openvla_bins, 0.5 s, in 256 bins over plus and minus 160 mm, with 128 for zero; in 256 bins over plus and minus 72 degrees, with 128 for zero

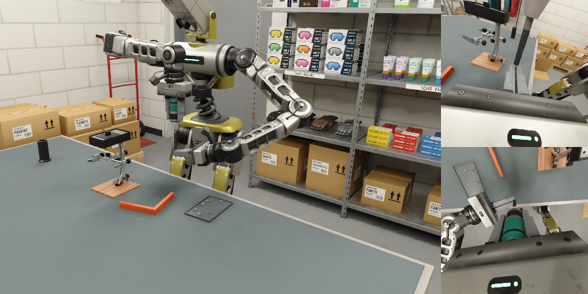R -156 -104 1296, -2 95 32, -88 -17 44, 34. L -149 21 1335, -91 2 42, 40 -30 87, 2. Base. Camera 595, 2 -94 -33

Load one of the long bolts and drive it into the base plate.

130 128 130 128 128 128 0 128 128 128 128 128 128 0 128 128 128
